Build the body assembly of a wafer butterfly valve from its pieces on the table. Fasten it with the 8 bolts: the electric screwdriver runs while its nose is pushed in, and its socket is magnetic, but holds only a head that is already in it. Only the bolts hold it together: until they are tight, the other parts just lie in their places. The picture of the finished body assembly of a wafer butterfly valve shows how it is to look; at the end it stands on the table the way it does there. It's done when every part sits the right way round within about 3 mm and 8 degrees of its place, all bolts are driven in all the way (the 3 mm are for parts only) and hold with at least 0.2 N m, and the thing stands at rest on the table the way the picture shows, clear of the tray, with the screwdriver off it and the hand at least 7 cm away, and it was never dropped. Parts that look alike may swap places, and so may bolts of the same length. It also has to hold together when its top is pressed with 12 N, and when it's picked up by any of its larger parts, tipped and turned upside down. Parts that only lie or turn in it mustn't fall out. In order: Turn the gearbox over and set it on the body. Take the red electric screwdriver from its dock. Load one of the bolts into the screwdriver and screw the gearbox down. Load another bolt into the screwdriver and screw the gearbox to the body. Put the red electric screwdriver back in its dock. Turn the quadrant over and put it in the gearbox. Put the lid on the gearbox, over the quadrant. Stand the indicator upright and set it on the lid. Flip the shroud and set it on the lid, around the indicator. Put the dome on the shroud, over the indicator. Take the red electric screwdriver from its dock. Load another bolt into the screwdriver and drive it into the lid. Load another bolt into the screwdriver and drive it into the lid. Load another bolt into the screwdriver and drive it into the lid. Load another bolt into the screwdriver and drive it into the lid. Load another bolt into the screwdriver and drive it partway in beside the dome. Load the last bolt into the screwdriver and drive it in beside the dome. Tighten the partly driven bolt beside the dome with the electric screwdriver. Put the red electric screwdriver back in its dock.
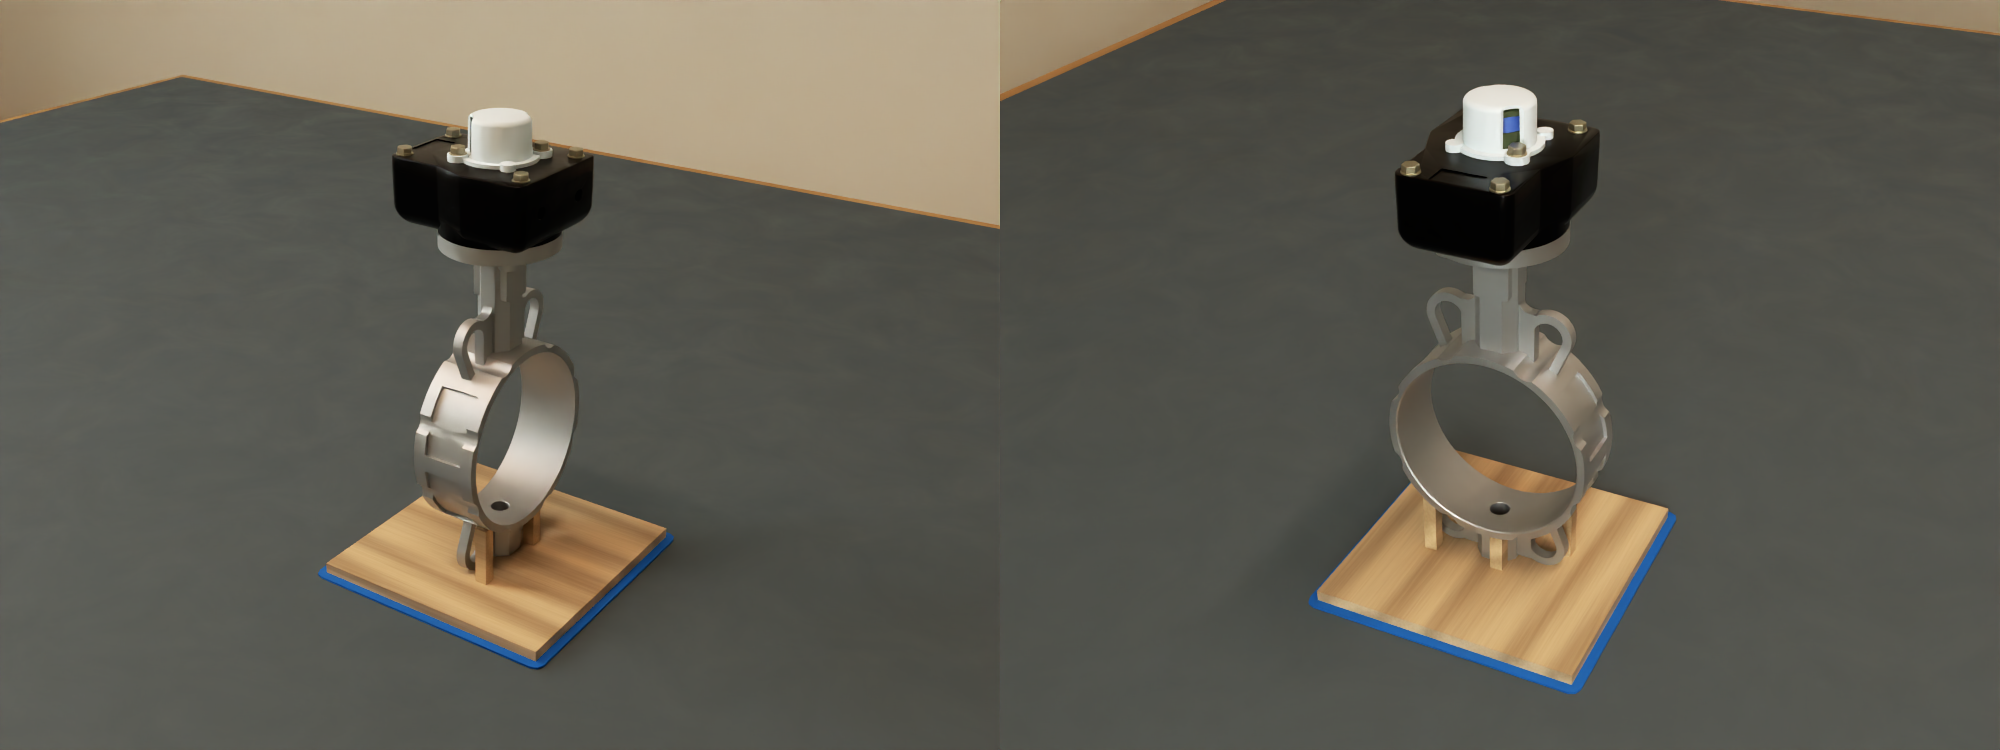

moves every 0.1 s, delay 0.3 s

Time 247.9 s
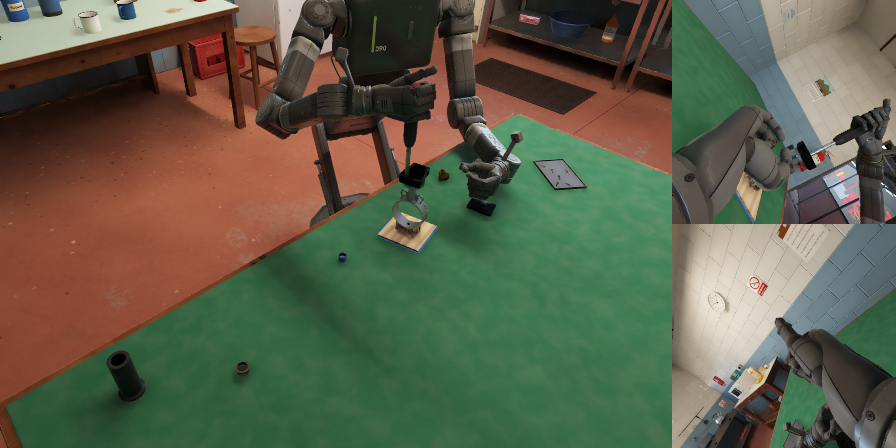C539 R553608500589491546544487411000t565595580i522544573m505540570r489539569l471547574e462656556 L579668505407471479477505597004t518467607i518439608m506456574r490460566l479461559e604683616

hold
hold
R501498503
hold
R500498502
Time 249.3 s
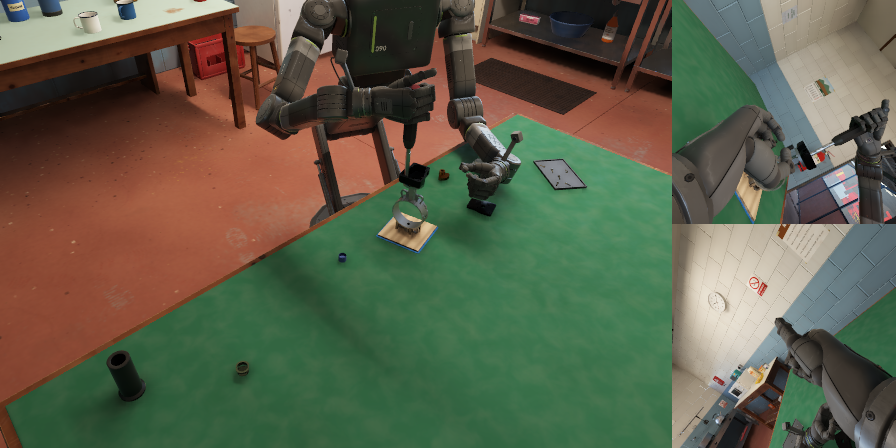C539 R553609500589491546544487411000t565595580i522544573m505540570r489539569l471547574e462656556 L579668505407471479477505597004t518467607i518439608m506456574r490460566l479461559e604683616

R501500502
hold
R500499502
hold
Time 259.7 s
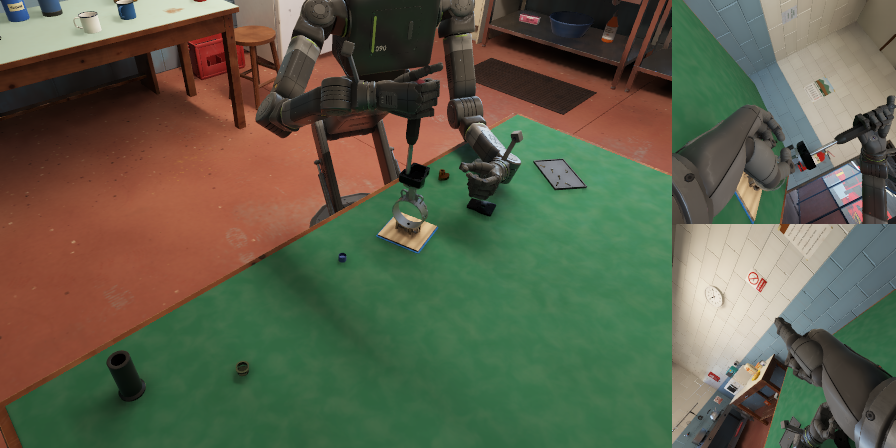C539 R556607502589496546545488412000t566595580i522543572m505539568r488537568l471546574e462654555 L579667506407471479477505597004t518467607i518439608m506456574r490460566l479461559e604683616

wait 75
R501496502
R501491501
R500486501
R500481502
R501480502
R501481502
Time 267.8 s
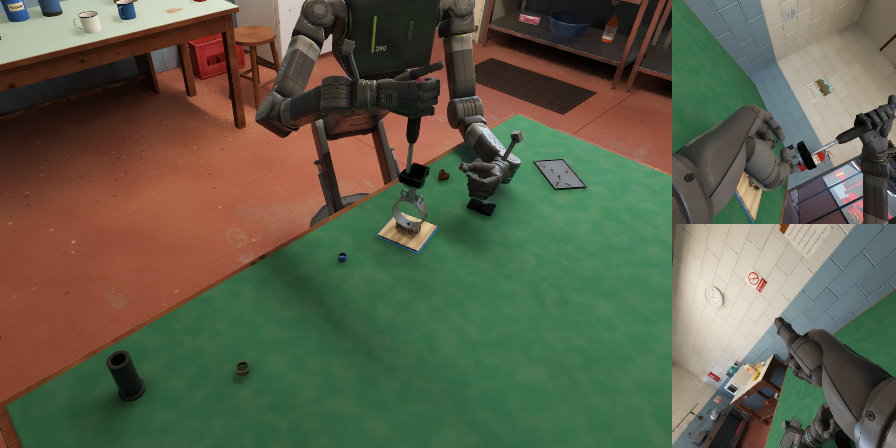C539 R556606502589496546545488412000t566595580i522543572m505539568r488537568l471546574e462654554 L579668505407471479477505597004t518467607i518439608m506456574r490460566l479461559e604683616

R501486501
hold
hold
hold
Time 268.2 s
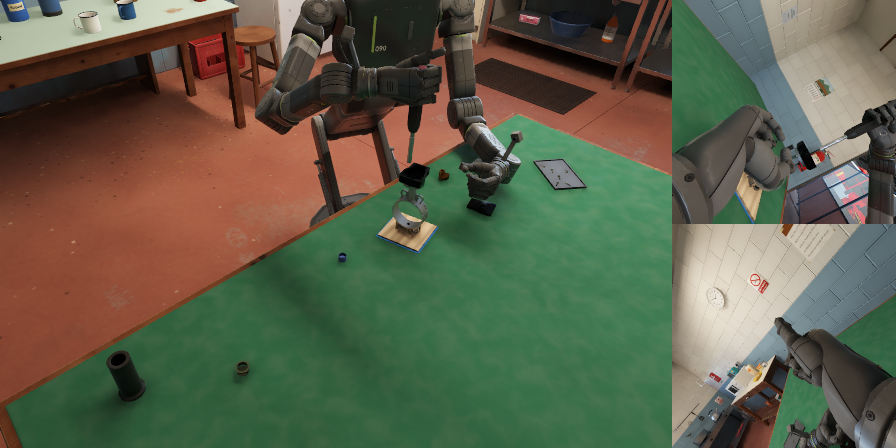C539 R556599502589496546545488412000t566595580i522543572m505539568r488537568l471546574e463650552 L579668505407471479477505597004t518467607i518439608m506456574r490460566l479461559e604683616

hold
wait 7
L504500502
L513502504
L524503508500499498500
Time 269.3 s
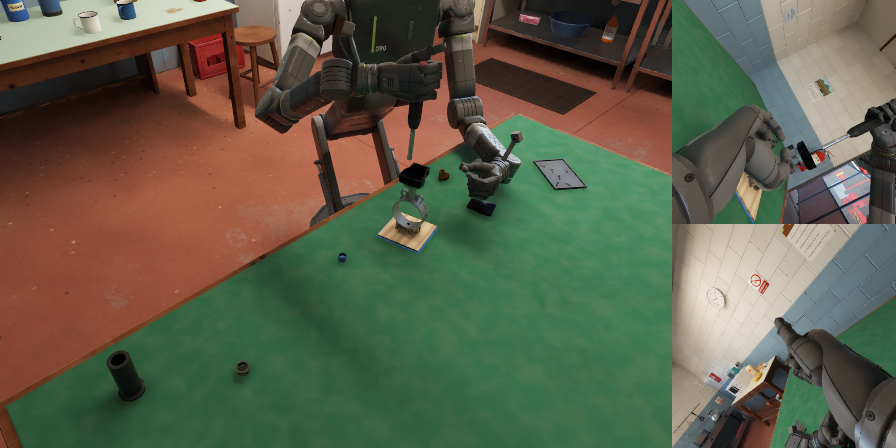C539 R556597502589496546545488412000t566595580i522543572m505539568r488537568l471546574e463649552 L579668505407471479477505597004t518467607i518439608m506456574r490460566l479461559e604683616

R501498502 L533499513500495494500
L539493518501492490500e531506525
L540486521501490487500e542503532
L539482522501488484500
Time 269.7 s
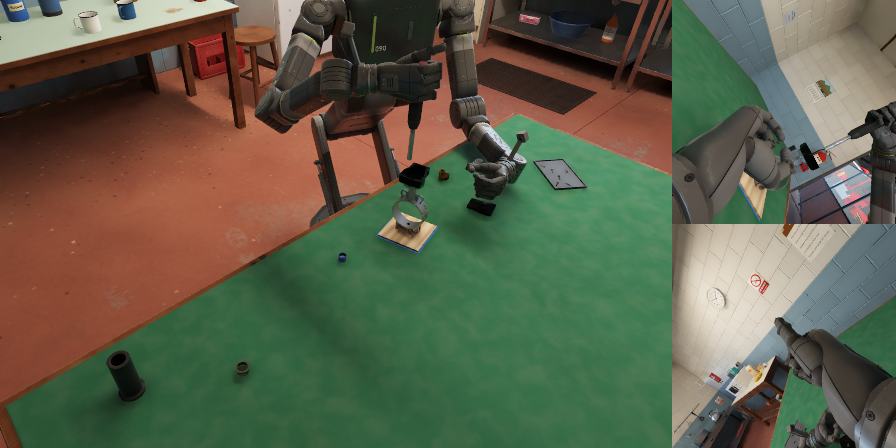C539 R556598501589496546545488412000t566595580i522543572m505539568r488537568l471546574e463649552 L583669507407472478476505597004t518467607i518439608m506456574r490460566l479461559e606683617

L538480522501487483500e539497533
L536480522502487483500
L534479521502487482500
L532479521501486481500
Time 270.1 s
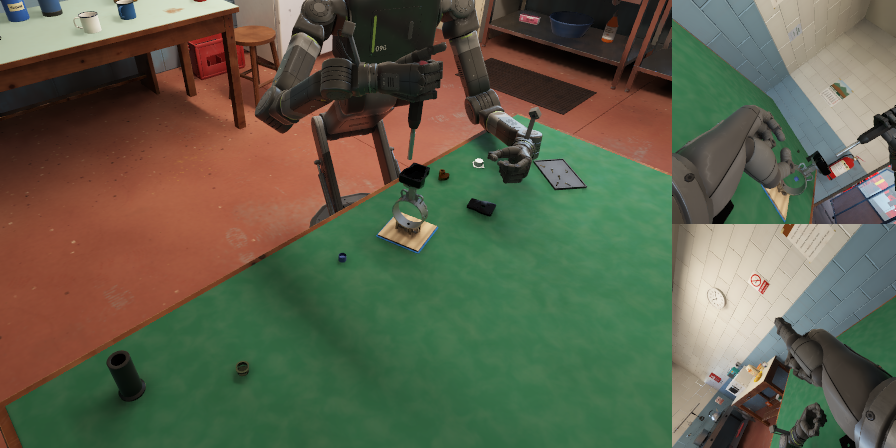C539 R556597502589496546545488412000t566595580i522543572m505539568r488537568l471546574e463649552 L601664515407492463462510592004t518467607i518439608m506456574r490460566l479461559e621685629

L530479521501486482500e531486527
L529479521501486482500
L530479521501486481500
L530479521501486481500
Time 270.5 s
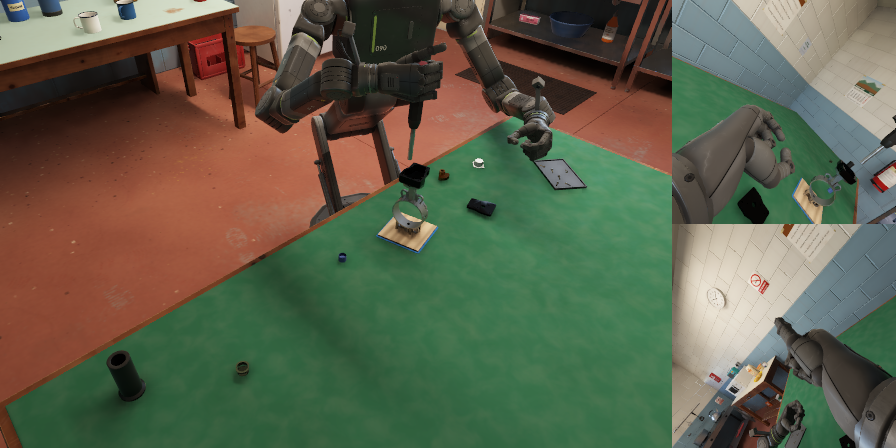C539 R556597502589496546545488412000t566595580i522543572m505539568r488537568l471546574e463649552 L613658521416513448450517585004t518467607i518439608m506456574r490460566l479461559e638680642

L531479521501485481500
L531479520502485481500
L530480520502485481500
L530480521502486481500
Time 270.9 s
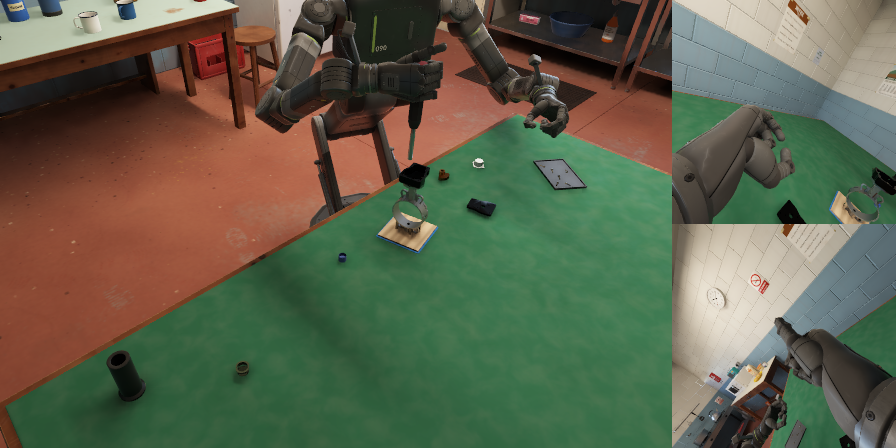C539 R556597502589496546545488412000t566595580i522543572m505539568r488537568l471546574e463649552 L628650530437537432440532573004t518467607i518439608m506456574r490460566l479461559e644677650

L531481521501487482500
L531481520501487483500
L529482519501488485500
L527483518501490487500
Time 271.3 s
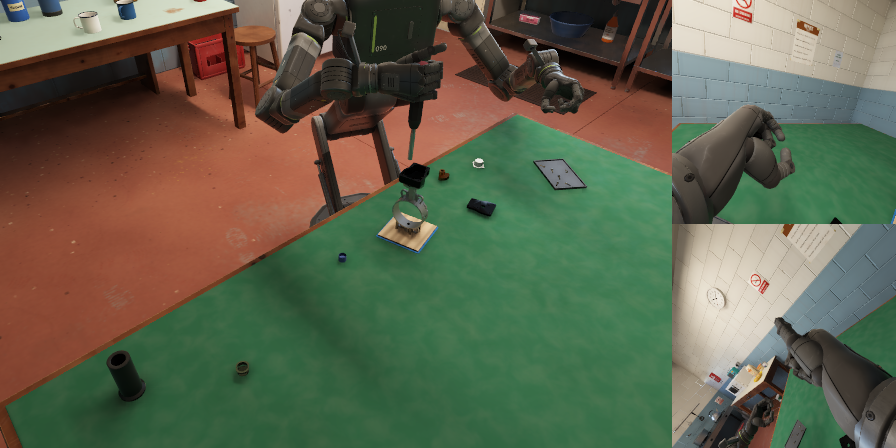C539 R556597502589496546545488412000t566595580i522543572m505539568r488537568l471546574e463649552 L641643538464552423436547561004t518467607i518439608m506456574r490460566l479461559e646676655

L523485516501492490500
L519488513501494492500
L514491510501496494500
L510493507501498496500
